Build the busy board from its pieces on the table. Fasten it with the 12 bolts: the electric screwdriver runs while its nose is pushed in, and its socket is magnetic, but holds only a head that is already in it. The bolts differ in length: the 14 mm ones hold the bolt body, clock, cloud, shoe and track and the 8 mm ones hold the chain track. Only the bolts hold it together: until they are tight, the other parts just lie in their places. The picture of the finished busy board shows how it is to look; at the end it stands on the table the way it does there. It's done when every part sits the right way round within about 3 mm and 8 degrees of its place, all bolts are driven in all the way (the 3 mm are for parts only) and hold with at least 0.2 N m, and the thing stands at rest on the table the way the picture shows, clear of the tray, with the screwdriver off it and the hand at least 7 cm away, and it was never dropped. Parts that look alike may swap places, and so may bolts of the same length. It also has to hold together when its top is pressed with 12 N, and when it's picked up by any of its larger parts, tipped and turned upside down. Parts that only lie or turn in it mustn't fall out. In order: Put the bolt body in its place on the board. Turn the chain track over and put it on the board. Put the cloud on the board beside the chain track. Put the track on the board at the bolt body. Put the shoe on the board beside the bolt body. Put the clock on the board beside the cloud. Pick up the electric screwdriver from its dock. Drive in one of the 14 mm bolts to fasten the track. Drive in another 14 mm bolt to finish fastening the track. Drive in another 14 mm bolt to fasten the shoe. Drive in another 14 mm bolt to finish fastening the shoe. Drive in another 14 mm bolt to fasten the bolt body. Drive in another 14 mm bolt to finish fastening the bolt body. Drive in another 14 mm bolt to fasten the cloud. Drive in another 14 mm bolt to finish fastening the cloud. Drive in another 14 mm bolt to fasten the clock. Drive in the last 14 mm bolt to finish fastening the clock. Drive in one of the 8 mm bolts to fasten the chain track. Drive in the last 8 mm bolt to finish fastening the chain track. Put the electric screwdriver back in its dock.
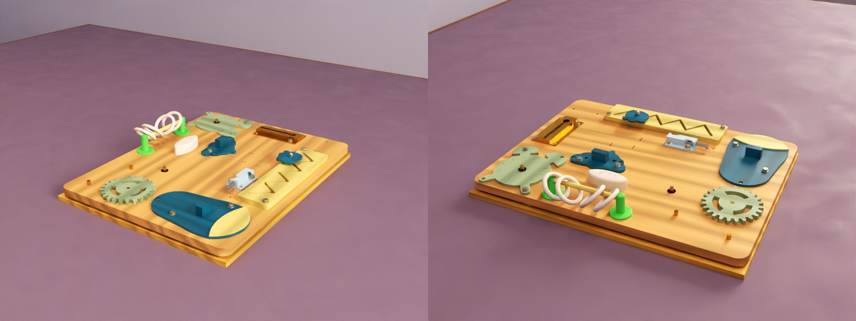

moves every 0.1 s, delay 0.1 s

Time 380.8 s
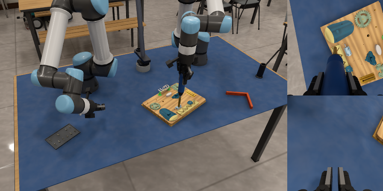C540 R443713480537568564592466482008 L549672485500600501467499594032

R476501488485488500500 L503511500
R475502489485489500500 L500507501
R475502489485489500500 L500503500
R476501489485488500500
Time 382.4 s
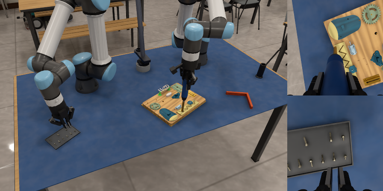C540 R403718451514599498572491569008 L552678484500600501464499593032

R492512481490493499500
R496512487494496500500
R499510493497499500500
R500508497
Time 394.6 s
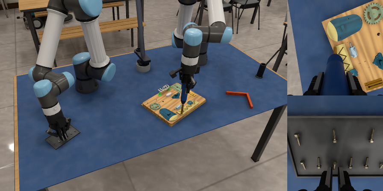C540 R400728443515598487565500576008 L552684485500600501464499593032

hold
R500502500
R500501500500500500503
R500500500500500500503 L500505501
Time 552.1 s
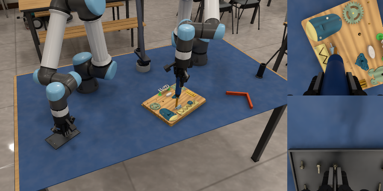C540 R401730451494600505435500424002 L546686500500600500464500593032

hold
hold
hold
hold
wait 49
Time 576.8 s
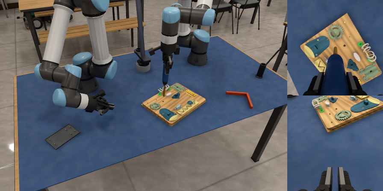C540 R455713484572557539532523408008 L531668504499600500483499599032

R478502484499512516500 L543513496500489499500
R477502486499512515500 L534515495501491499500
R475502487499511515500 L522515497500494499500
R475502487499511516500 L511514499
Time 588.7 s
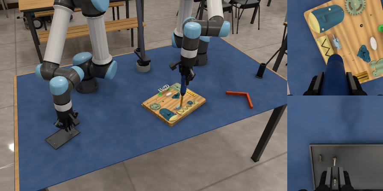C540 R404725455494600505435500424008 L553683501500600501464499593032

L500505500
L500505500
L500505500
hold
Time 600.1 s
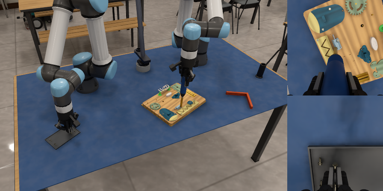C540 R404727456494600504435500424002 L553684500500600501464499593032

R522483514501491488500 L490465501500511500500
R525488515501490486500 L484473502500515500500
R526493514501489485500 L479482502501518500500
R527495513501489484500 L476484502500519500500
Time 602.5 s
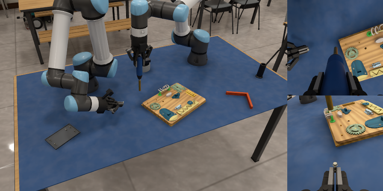C540 R469716494574542552551515415002 L492661508500600500594500534032

R518499519501490486500 L482507502500510501500
R517498519501491488500 L490510501
R515498516501493491500 L497509500
R512500511501496495500 L499506501500500500500
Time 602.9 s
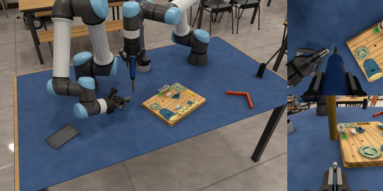C540 R477715502572527564565503424002 L484664508500600500598500519032

R507501507500498498500 L500502501
R504500505
L500499500
hold
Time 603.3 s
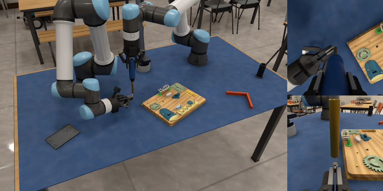C540 R481715506571523567569500427002 L484666509500600500598500519032

hold
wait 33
L499500499
L499500498
L499501498
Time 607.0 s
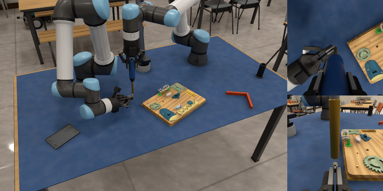C540 R481715506571523567569500427002 L484666509500600500598500519032

L499501499
L500503500
L500504500
L500503500
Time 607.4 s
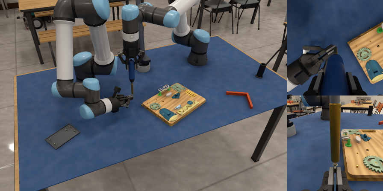C540 R481715506571523567569500427002 L483667508500600500598500519032

L500502500
L500502500
L500502500
L499501500500498499500
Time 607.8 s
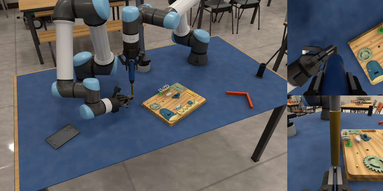C540 R481715506571523567569500427002 L483669508500600500598500519032

L499501501500494499500
L500501501500490500500
L500500499501486500500
L499500498501484500500
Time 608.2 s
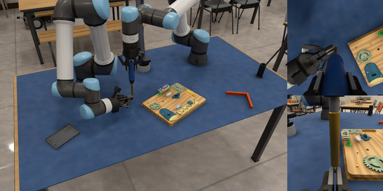C540 R481715506571523567569500427002 L483669508500600500596500528032

L499501499500484500500
L500500499500484500500
L502500499500481501500
L503500499500473501500
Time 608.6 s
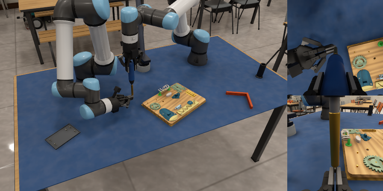C540 R481715506571523567569500427002 L483669508501600501587499550032

L501500501499464500500
L499500500500458499500
L499500500500456499500
L500500500500454500500
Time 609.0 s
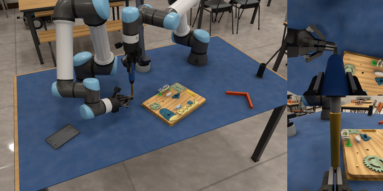C540 R481715506571523567569500427002 L483669508500600501551500586032

L500500501499455500500
L500499499500458500500
L501499500500463501500
L501500499500485501500
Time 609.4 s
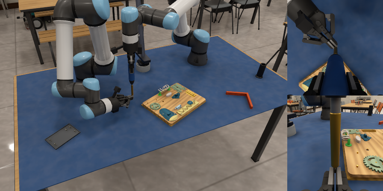C540 R481715506571523567569500427002 L484669507501600501478499598032

L499499501499511500500
L499500499500524500500
L500499500500528501500
L500500500500528501500
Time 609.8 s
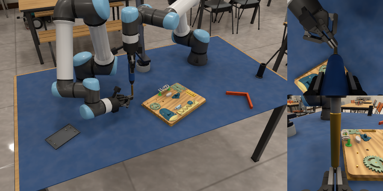C540 R481715506571523567569500427002 L483669508501600501489499599032

L498499501499527500500
L499500500500517500500
L501499500500506501500
hold
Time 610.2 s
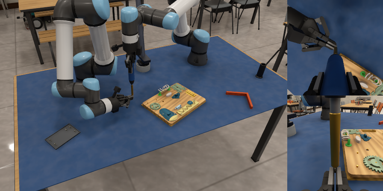C540 R481715506571523567569500427002 L483669508501600500525499597032

hold
L499500500
hold
hold
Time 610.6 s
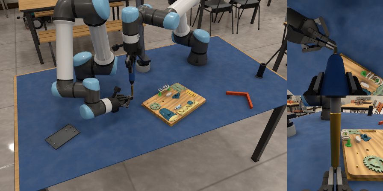C540 R481715506571523567569500427002 L484669508500600500526500597032

hold
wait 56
R500500500500500499514
R500500500500500499510
hold
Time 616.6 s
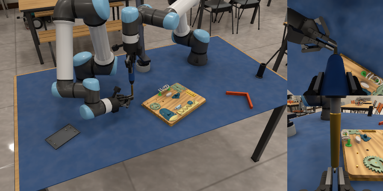C540 R481715506571523567569499427020 L483669508500600500526500597032

hold
L501497500
R495499496 L502492500
R489497490500501501493 L506487502500499500500
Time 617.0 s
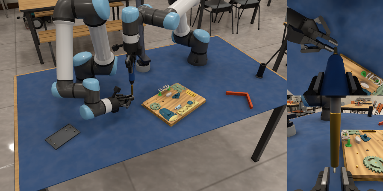C540 R481715506571523567569499427016 L484668508500600500526500597032

R481496481500502504500 L520488506500495500500
R475495476500504507500 L534492509500490500500
R475496477500507510500 L544497512500487500500
R478499481500509513500 L550502514500486500500
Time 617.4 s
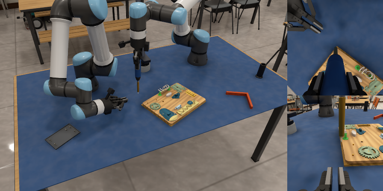C540 R471713497573529562563506423008 L497665511499600500513500599032

R478500482499510515500 L550504514500485499500
R478500482499510516500 L548504511501485499500
R479500484499510516500 L550506511501485499500
R479500484499510516500 L554507514500485500500
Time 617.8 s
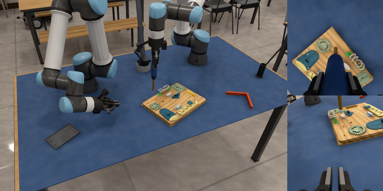C540 R462713490573544552550517415008 L516667515499600501493499600032

R479500484499510516500 L552507514500485499500
R479500485499510516500 L549508513500486499500
R478501486499510516500 L541513510501488499500
R478501486499511516500 L530516507501490499500
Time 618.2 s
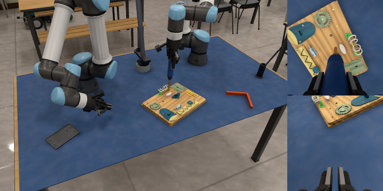C540 R452713483568561540531526408008 L539671521499600500471500596032

R478501487499511516500 L517516505500494499500
R478502488499510516500 L507513504
R478502488499510516500 L501509501
R476502488499510516500 L499505499
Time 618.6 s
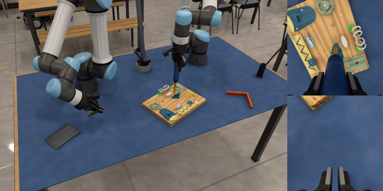C540 R442714478558576530509530405008 L545678523499600500464500593032

R475501489499510516500
R475501490499510516500 L499500500
R474502491499510516500
R474503491499510516500
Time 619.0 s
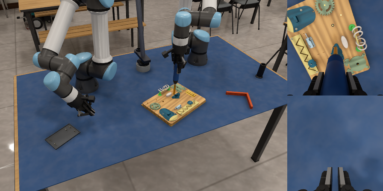C540 R431714473543588521487529405008 L545679523500600500464500593032

R475503491499511516500
R475502491499511516500
R474503491499510516500
R474504492499510516500
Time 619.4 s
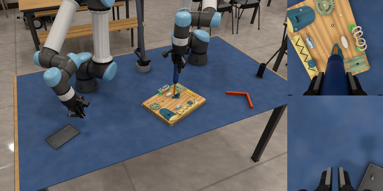C540 R419715469525596515466523409008 L545679522500600500465500593032

R473504492499510516500
R473503491499510516500
R473505490499510517500
R474507490499510517500
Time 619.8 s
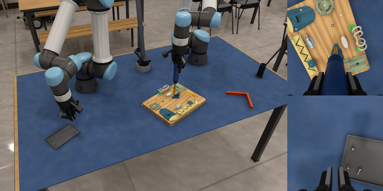C540 R407717466504599512448513416008 L545679523500600500464500593032

R476509491500509514500
R480511493499507512500
R486512496499505508500
R492512499500502505500
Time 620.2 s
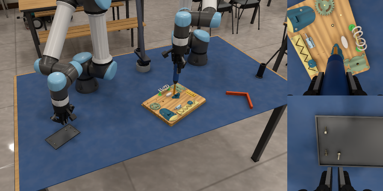C540 R397721462487598513436501423008 L545679523500600500465500593032

R497509499
R500506499
hold
hold
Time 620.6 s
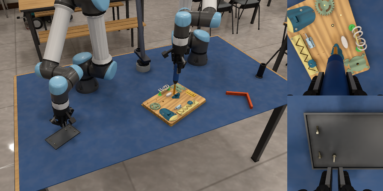C540 R396724462484598513435500424008 L545679522500600500465500593032

hold
hold
hold
hold
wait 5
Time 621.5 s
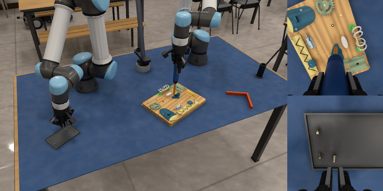C540 R396724462484598513435500424008 L545679522500600500465500593032

hold
hold
hold
hold
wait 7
